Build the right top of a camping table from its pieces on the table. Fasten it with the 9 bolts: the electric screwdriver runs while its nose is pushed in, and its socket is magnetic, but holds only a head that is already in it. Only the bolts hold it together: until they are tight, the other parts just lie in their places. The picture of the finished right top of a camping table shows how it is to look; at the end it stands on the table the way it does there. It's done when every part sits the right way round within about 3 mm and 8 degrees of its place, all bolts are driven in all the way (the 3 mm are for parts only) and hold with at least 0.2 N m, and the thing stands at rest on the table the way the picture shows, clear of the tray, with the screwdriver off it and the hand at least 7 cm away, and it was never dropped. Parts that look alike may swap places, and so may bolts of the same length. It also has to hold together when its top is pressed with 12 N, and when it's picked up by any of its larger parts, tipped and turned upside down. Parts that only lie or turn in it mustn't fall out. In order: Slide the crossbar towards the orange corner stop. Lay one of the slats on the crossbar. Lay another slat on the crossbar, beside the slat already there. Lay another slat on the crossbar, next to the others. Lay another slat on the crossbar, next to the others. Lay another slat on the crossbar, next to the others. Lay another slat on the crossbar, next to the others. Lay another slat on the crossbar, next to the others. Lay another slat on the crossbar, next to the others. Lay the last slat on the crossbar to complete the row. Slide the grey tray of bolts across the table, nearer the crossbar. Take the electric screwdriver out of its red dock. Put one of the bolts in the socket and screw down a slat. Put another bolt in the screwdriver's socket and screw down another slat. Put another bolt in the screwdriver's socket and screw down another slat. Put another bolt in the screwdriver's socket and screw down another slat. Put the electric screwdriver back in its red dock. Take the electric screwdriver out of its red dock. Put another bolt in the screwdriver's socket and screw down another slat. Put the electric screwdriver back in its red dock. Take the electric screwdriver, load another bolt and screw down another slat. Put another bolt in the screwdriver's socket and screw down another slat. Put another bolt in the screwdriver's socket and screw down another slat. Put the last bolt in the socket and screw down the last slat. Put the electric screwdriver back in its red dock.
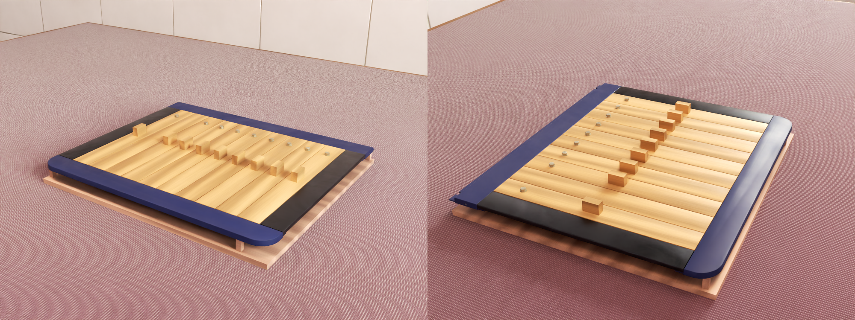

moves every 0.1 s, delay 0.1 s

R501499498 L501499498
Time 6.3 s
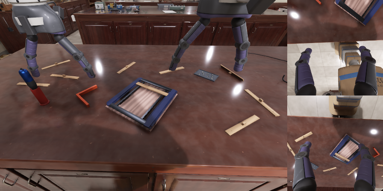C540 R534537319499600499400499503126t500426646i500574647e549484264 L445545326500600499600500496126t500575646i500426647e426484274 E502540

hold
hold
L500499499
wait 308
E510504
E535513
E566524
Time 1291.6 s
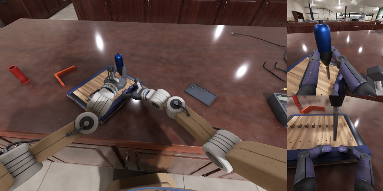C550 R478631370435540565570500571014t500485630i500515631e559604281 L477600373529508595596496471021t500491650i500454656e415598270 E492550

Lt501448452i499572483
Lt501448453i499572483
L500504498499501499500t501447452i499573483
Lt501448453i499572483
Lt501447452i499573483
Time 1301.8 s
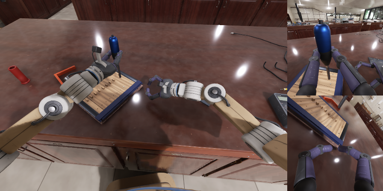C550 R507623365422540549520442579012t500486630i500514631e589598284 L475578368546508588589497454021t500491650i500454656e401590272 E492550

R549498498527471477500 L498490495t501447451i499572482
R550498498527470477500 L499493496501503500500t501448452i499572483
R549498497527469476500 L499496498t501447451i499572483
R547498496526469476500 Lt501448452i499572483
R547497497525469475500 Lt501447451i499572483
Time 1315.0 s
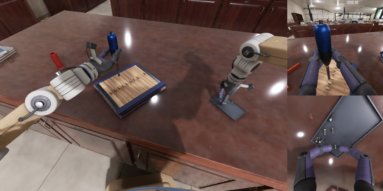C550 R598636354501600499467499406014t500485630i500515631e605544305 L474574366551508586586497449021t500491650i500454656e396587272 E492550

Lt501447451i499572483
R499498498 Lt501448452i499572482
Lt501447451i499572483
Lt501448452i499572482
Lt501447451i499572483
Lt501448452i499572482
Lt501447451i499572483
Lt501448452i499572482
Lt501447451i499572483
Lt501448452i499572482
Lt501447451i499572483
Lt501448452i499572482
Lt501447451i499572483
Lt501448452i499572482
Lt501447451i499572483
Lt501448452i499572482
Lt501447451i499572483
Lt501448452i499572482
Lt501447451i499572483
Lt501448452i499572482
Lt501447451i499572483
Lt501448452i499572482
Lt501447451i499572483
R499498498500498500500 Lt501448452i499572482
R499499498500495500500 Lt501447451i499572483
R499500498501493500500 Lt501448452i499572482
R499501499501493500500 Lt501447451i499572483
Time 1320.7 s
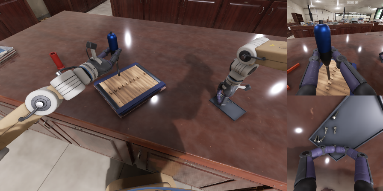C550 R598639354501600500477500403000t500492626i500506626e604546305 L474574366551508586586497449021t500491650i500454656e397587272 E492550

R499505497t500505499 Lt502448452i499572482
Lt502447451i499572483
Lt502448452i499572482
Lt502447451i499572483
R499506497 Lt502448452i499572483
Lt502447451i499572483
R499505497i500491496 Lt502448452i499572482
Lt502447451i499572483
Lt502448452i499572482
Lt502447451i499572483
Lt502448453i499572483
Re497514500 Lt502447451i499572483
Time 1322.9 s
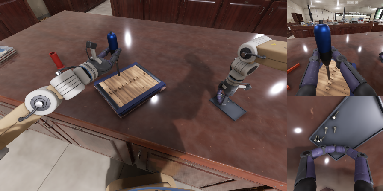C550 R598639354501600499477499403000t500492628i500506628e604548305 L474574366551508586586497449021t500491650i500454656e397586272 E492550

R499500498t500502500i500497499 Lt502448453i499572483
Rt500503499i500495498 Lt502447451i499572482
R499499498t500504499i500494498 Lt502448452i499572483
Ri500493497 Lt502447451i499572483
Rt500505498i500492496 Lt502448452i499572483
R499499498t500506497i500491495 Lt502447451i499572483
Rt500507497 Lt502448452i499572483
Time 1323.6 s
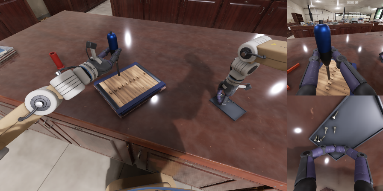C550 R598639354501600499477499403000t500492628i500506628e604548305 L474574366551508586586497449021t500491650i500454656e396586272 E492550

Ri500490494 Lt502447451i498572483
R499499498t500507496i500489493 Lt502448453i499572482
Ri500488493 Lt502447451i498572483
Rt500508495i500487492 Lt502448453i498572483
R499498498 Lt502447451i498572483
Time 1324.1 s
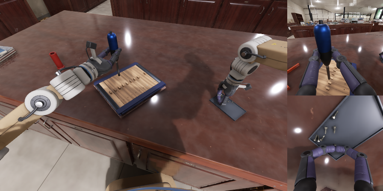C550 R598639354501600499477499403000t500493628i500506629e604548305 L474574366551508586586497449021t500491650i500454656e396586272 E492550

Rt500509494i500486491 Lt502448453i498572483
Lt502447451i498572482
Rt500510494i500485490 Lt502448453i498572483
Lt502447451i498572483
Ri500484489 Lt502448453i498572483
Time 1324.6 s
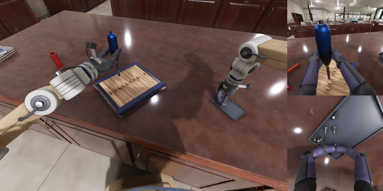C550 R598638354501600499477499403000t500493628i500506629e605547305 L474574366551508586586497449021t500491650i500454656e396586272 E492550

R499498499 Lt502447451i498572483
Lt502448452i498572482
Lt502447451i498572483
Rt500508495i500486491 Lt502448452i498572483
R499498498t500507496i500487492 Lt502447451i498572483
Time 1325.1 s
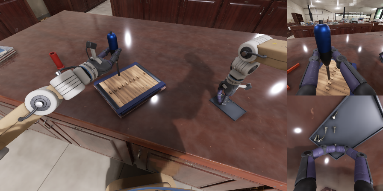C550 R598638354501600499477499403000t500493628i500506629e605547305 L474574366551508586586497449021t500491650i500454656e396586272 E492550

R499497498t500505497i500490494 Lt502448452i498572483
Lt502447451i498572482
R499495498t500504498i500493496 Lt502448453i498572483
R499494498i500492495 Lt502447451i498572483
R500493498t500505497i500491494 Lt502448453i498572483
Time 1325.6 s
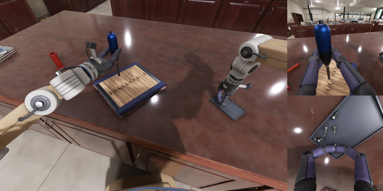C550 R598638354501600499477499403000t500493629i500506630e605547304 L474574366551508586586497449021t500491650i500454656e396586272 E492550

R500493498 Lt502447451i498572483
R499493498t500506496i500490493 Lt502448453i498572482
R499493498i500489493 Lt502447451i498572483
Rt500507496i500488492 Lt502448453i498572483
Rt500508495i500487491 Lt502447451i498572483
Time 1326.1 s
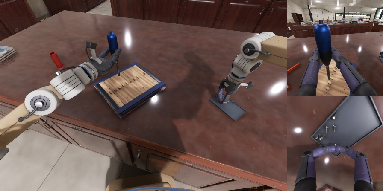C550 R598635354501600499477499403000t500493629i500506630e606545304 L474574366551508586586497449021t500491650i500454656e396586272 E492550

Ri500486491 Lt502448453i498572483
Ri500486490 Lt502447451i498572482
Rt500506497i500489493 Lt502448453i498572483
Rt500503498i500493495 Lt502447451i498572483
Rt500502499i500496497 Lt502448453i498572483
Lt502447451i498572483
Lt502448452i498572482
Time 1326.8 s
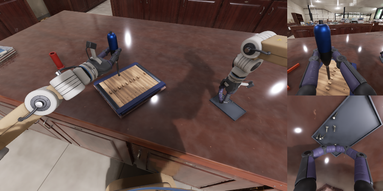C550 R598635354501600499477499403000t500494629i500506630e606545304 L474574366551508586586497449021t500491650i500454656e396586272 E492550

Lt502447451i498572483
Lt502448452i498572483
Ri500495497 Lt502447451i498572483
Lt502448453i498572483
Lt502447451i498572482
Lt502448453i498572483
Lt502447451i498572483
Lt502448453i498572483
Lt502447451i498572483
Lt502448453i498572482
Lt502447451i498572483
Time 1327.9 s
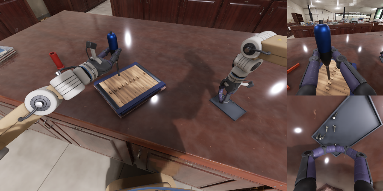C550 R598635354501600499477499403000t500494629i500506630e606545304 L474574366551508586586497449021t500491650i500454656e396586272 E492550

Rt500501500 Lt502448453i498572483
Lt502447451i498572483
Lt502448453i498572483
Rt500502500 Lt502447451i498572482
Lt502448453i498572483
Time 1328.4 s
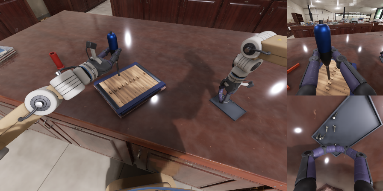C550 R598635354501600499477499403000t500494629i500506630e606545304 L474574366551508586586497449021t500491650i500454656e396586272 E492550

Lt502447451i498572483
Ri500495496 Lt502448453i498572483
Lt502447451i498572483
Lt502448453i498572482
Lt502447451i498572483
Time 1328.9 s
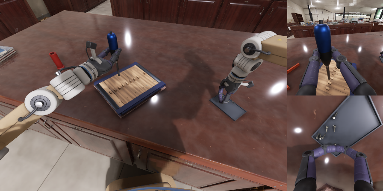C550 R598635354501600499477499403000t500494629i500506630e606545304 L474574366551508586586497449021t500491650i500454656e396586272 E492550

Lt502448453i498572483
Lt502447451i498572483
Lt502448453i498572483
Lt502447451i498572482
Rt500501500 Lt502448453i498572483
Lt502447451i498572483
Lt502448453i498572483
Lt502447451i498572483
Lt502448452i498572482
Ri500494496 Lt502447451i498572483
Lt502448452i498572483
Lt502447451i498572483
Lt502448453i498572483
Lt502447451i498572482
Lt502448453i498572483
Lt502447451i498572483
Lt502448453i498572483
Lt502447451i498572483
Lt502448453i498572482
Lt502447451i498572483
Lt502448453i498572483
Ri500494495 Lt502447451i498572483
Lt502448453i498572483
Lt502447451i498572482
Lt502448453i498572483
Lt502447451i498572483
Lt502448453i498572483
Lt502447451i498572483
Lt502448453i498572482
Lt502447451i498572483
Lt502448453i498572483
Lt502447451i498572483
Lt502448453i498572483
Lt502447451i498572482
Lt502448453i498572483
Lt502447451i498572483
Lt502448453i498572483
Lt502447451i498572483
Lt502448453i498572482
Lt502447451i498572483
Lt502448453i498572483
Lt502447451i498572483
Lt502448453i498572483
Lt502447451i498572482
Lt502448453i498572483
Lt502447451i498572483
Lt502448453i498572483
Lt502447451i498572483
Lt502448453i498572482
Lt502447451i498572483
Lt502448453i498572483
Lt502447451i498572483
Lt502448453i498572483
Lt502447451i498572482
Lt502448453i498572483
Lt502447451i498572483
Lt502448453i498572483
Lt502447451i498572483
Lt502448453i498572482
Lt502447451i498572483
Lt502448453i498572483
Lt502447451i498572483
Lt502448453i498572483
R499496498 Lt502447451i498572482
R499494498 Lt502448453i498572483
R497492497500502501500 Lt502447451i498572483
R494490495499504501500 Lt502448453i498572483
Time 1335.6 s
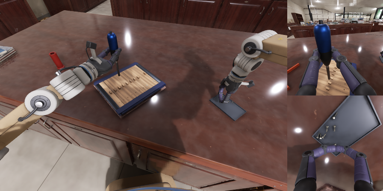C550 R597633353500600499476499403000t500494629i500506630e606545304 L474574366551508586586497449021t500491650i500454656e396586272 E492550

R490487493497508501500e494492504 L499499499499499500500t502447451i498572483
R486485493497512501500 Lt502448453i498572482
R481483491496517502500e492488505 L499498499499499499500t502447451i498572483
R477482489495522503500e492486504 L499497499499499499500t502448453i498572483
R472482489495528504500e492486504 L499499499499498500500t502447451i498572483
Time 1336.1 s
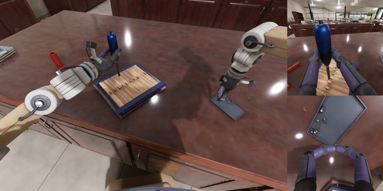C550 R590627350496600494453493412000t500494629i500506630e605539304 L474575366550509586587495450021t500491650i500454656e397587272 E492550

R469484488494533505500e495489502 L499501500499498500500t502448453i498572483e504502502
R466485490495536506500 L499497500499498499500t502447451i498572482
R467490490495537507500 L500502499497498499500t502448453i498572483
R468489495497537508500 L500496501498497499500t502447451i498572483
R470491496497536508500 L500499500498497499500t502448453i498572483
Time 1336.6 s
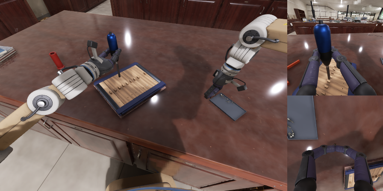C550 R573620347481598493412480457000t500494629i500506630e608537303 L474575367547511588588493454021t500491650i500454656e399587273 E492550

R470492498498537509500t500500501 L499500500498497499500t502447451i498572483
R470493501498536510500 L499499501497497499500t502448452i498572482
R472495503498533510500 L499499501497496499500t502447451i498572483
R473496504498531511500 L499499501497496498500t502448453i498572483
R472496505498532512500e506510495 L499501501497496498500t502447451i498572483
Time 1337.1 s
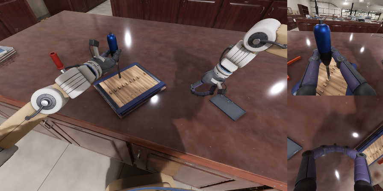C550 R558618348465593507408464516000t500494629i500506630e612543300 L474576368542515590591488460021t500491650i500454656e401588274 E492550

R471495507498532514500 L500500501496496498500t502448453i498572483
R469496508497531515500 L500500501496495498500t502447451i498572482
R467496510496531516500 L499500502495494498500t502448453i498572483
R466497511495531518500 L499502502495494498500t502447451i498572483
R465497511494530519500 L499500501495495498500t502448453i498572483e508496505
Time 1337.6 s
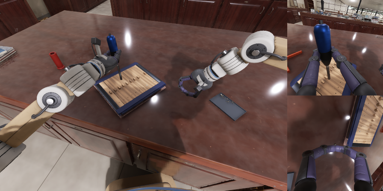C550 R543616353452584524439448559000t500494629i500505630e614548298 L474577370535520592593482469021t500491650i500454656e405588275 E492550

R464498510493528520500 L500500501496496498500t502447451i498572483
R462499511492528521500t500501500 L500499501496496498500t502448453i498572482e511501504
R463500510493525520500 L499501501496496499500t502447451i498572483
R463500508493524520500 L499500501496495499500t502448453i498572483e514504502
R463500506492522519500 L499499501497496499500t502447451i498572483
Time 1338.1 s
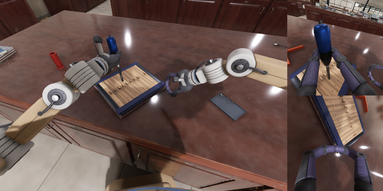C550 R524616360440569540494446584000t500495629i500505630e610559299 L474578371529527592595476478021t500491650i500454656e409589277 E492550

R462501505492522519500 L500500500497496498500t502448453i498572483
R462502504492521519500e478524503 L499499501497496498500t502447451i498572483
R463503502493520517500 L499499501497497499500t502448453i498572482
R464503500494518516500 L499498501497497499500t502447451i498572483
R466503498495517515500 L499499500498497499500t502448453i498572483e510502501
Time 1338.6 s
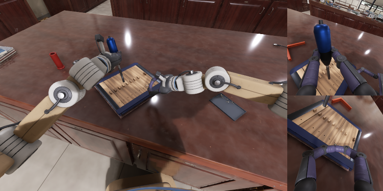C550 R505618363437556554542465584000t500495629i500505630e600571301 L474580372523531592595473485021t500491650i500454656e414589278 E492550

R467503498495516514500 L500499499498498499500t502447451i498572483
R469503497496515513500 L500500499498498500500t502448453i498572483
R470503496497514512500e472521496 L499499500498498500500t502447451i498572483e508501501
R472504495498513511500 L500499500499498499500t502448453i498572482
R476504495498511509500 L500499500499498499500t502447451i498572483
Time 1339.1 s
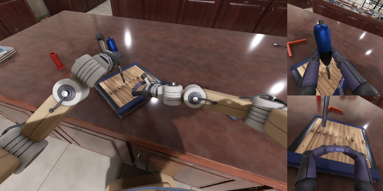C550 R489619363441546566569486571000t500495629i500505630e587583299 L474580373520535592595471490021t500491650i500454656e418590278 E492550

R480503495499509508500 Lt502448453i498572483
R483501496499508506500 L500498499499499500500t502447451i498572483
R486500497500506505500 L500498499499499500500t502448453i498572483
R490500498500504504500 L500498499t502447451i498572483
R493500498500503503500 Lt502448453i498572482
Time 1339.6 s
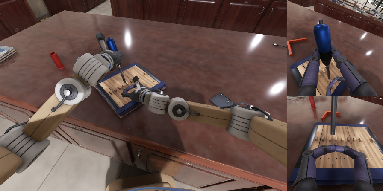C550 R480621361446541574580498560000t500495629i500505630e574591296 L474580373518536591595469493021t500491650i500454656e420590279 E492550

R497499498 L500498498500500500500t502447451i498572483
Lt502448453i498572483
Lt502447451i498572483
Lt502448453i498572483
Lt502447451i498572483
Lt502448453i498572482
Lt502447451i498572483
Lt502448453i498572483
Lt502447451i498572483
Lt502448453i498572483
Lt502447451i498572483 B501502493
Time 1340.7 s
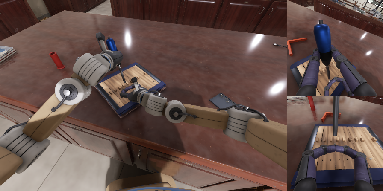C550 R479621361447540574581499559000t500495629i500505630e573591296 L474580373519536591595469493021t500491650i500454656e420590278 E492550

Lt502448453i498572482 B502506478
Lt502447451i498572483 B503511460
Lt502448453i498572483 B504515447
R499498499 Lt502447451i498572483 B505517441
Lt502448453i498572483 B505516442
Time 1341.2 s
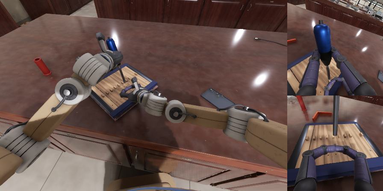C550 R479621361447540574581499559000t500495629i500505630e573591296 L474580373519536591595469493021t500491650i500454656e420590279 E492550

L500498499t502447451i498572483 B504513452
Lt502448452i498572482 B503509468
Lt502447451i498572483
Lt502448452i498572483
Lt502447451i498572483
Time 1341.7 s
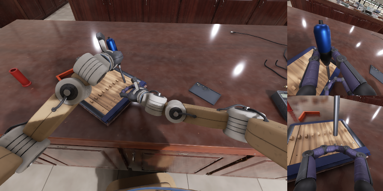C550 R479621361447540574581499559000t500495629i500505630e573591295 L474580373519536591595469493021t500491650i500454656e420590278 E492550

Lt502448453i498572483
Lt502447451i498572483
Lt502448453i498572482
Lt502447451i498572483
Lt502448453i498572483
Lt502447451i498572483
Lt502448453i498572483
Lt502447451i498572483
Lt502448453i498572482
Lt502447451i498572483
Lt502448453i498572483
Lt502447451i498572483
Lt502448453i498572483
Lt502447451i498572483
Lt502448453i498572482
Lt502447451i498572483
Lt502448453i498572483
Lt502447451i498572483
Lt502448453i498572483
Lt502447451i498572483
Lt502448453i498572482
Lt502447451i498572483
Lt502448453i498572483
Lt502447451i498572483
Lt502448452i498572483
Lt502447451i498572483
Lt502448452i498572482
Lt502447451i498572483
Lt502448453i498572483
Lt502447451i498572483
Lt502448453i498572483
Lt502447451i498572483
Lt502448453i498572482
Lt502447451i498572483
Lt502448453i498572483
Lt502447451i498572483
Lt502448453i498572483
Lt502447451i498572483
Lt502448453i498572482
Lt502447451i498572483
Lt502448453i498572483
Lt502447451i498572483
Lt502448453i498572483
Lt502447451i498572483
Lt502448453i498572482
Lt502447451i498572483
Lt502448453i498572483
Lt502447451i498572483
Lt502448453i498572483
Lt502447451i498572483
Lt502448452i498572482
Lt502447451i498572483
R500499499 L501499498t502448452i498572483
R500500499 L501501498t502447451i498572483
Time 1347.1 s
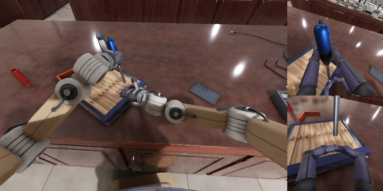C550 R479621361447540574581499559000t500495629i500505630e573591296 L474580373519536591595469493021t500491650i500454656e420590278 E492550

R501503498 L502503498t502448453i498572483
R501506498 L502505498499500500500t502447451i498572483
R501507498 L502508497t502448453i498572482
R501508498500501501500 L502510497t502447451i498572483
R501510498 L502512497500501501500t502448453i498572483
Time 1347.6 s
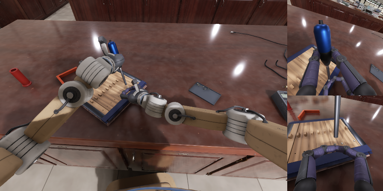C550 R479625361447540575581499558000t500495629i500505630e573593294 L475585372519537591595469493021t500491650i500454656e420591278 E492550

R501511498 L502512498t502447451i498572483
R501510498501500500500 L501511498t502448453i498572483
R501508498 L501509498499500500500t502447451i498572483
R501506498 L500507498t502448453i498572482
R500505498 L500505499t502447451i498572483
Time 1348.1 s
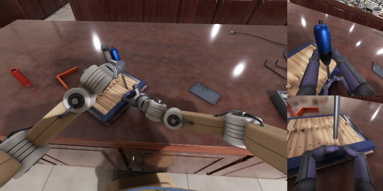C550 R480630361447540575581499558000t500495629i500505630e572595292 L476591372520538590595469493021t500491650i500454656e419592276 E492550

R500503499 L500503499t502448453i498572483
R500501500 L500501499t502447451i498572483
R500500499500501500500 Lt502448453i498572483
R500499499 Lt502447451i498572483
Lt502448453i498572482
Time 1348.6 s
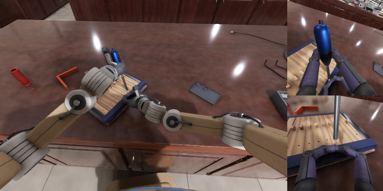C550 R480632361447540575582499558000t500495629i500505630e571595292 L476593372519538590595469493021t500491650i500454656e419593275 E492550

Lt502447451i498572483
Lt502448453i498572483
Lt502447451i498572483
Lt502448453i498572483
Lt502447451i498572483
Lt502448453i498572482
Lt502447451i498572483
Lt502448453i498572483
Lt502447451i498572483
Lt502448452i498572483
Lt502447451i498572483
Lt502448452i498572482
Lt502447451i498572483
Lt502448453i498572483
Lt502447451i498572483
Lt502448453i498572483
Lt502447451i498572483
Lt502448453i498572482
Lt502447451i498572483
Lt502448453i498572483
Lt502447451i498572483
Lt502448453i498572483
Lt502447451i498572483
Lt502448453i498572482
Lt502447451i498572483
Lt502448453i498572483
Lt502447451i498572483
Lt502448453i498572483
Lt502447451i498572483
Lt502448453i498572482
Lt502447451i498572483
Lt502448453i498572483
Lt502447451i498572483
Lt502448453i498572483
Lt502447451i498572483
Lt502448452i498572482
Lt502447451i498572483
Lt502448452i498572483
Lt502447451i498572483
Lt502448453i498572483
Lt502447451i498572483
Lt502448453i498572482
L500499498t502447451i498572483
L501501498t502448453i498572483
L501502498t502447451i498572483e498498501
L501502498t502448453i498572483
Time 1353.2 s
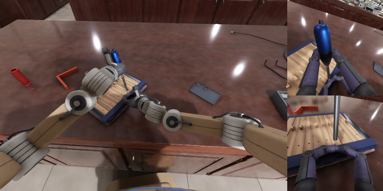C550 R480632361447540575582499558000t500495629i500505630e571595292 L476594372520538590595469493021t500491650i500454656e419593275 E492550

L499501498t502447451i498572483
L500501498t502448453i498572483
Lt502447451i498572482
Lt502448453i498572483
L500498498t502447451i498572483
Lt502448453i498572483
Lt502447451i498572483
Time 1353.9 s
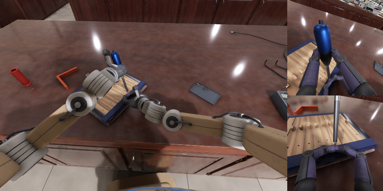C550 R480632361447540575582499558000t500495629i500505630e571595292 L476595372519538590595469493021t500491650i500454656e418593275 E492550

Lt502448453i498572483
Lt502447451i498572483
Lt502448453i498572482
Lt502447451i498572483
Lt502448453i498572483
Lt502447451i498572483
Lt502448453i498572483
Lt502447451i498572483
Lt502448453i498572483
Lt502447451i498572482
Lt502448452i498572483
Lt502447451i498572483
Lt502448452i498572483
Lt502447451i498572483
Lt502448453i498572483
Lt502447451i498572483
Lt502448453i498572482
Lt502447451i498572483
Lt502448453i498572483
Lt502447451i498572483
L501500498t502448453i498572483
L501501497t502447451i498572483
L501501497t502448453i498572483
L500500498t502447451i498572482
L501501498t502448453i498572483
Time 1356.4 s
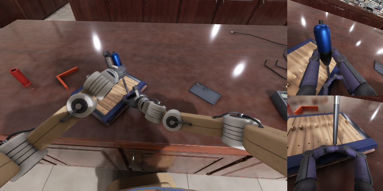C550 R480632361447540575582499558000t500495629i500505630e571595292 L476596371519538590595469493021t500491650i500454656e418593275 E492550

L501502497t502447451i498572483
L502503497t502448453i498572483
L501503497t502447451i498572483
R500498499 L501504497t502448453i498572483
L501505497t502447451i498572483
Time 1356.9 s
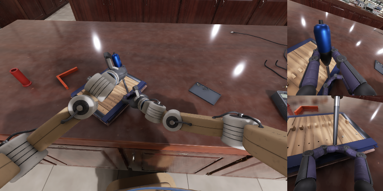C550 R480632361447540575582499558000t500495629i500505630e571595292 L476597371520538591595469492021t500491650i500454656e418593275 E492550

L502505497t502448453i498572482
Lt502447451i498572483
Rt500500501 L501504497t502448452i498572483
Lt502447451i498572483
L500503497t502448452i498572483
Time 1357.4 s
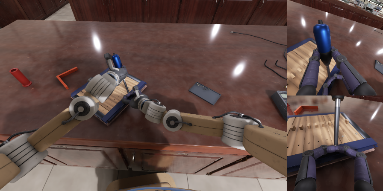C550 R480632361447540575582499558000t500495629i500505630e571595292 L477598371520537591595469492021t500491650i500454656e418594275 E492550

L500501497t502447451i498572483
L500499498t502448452i498572483
L499498499t502447451i498572483
Lt502448453i498572483
Lt502447451i498572483
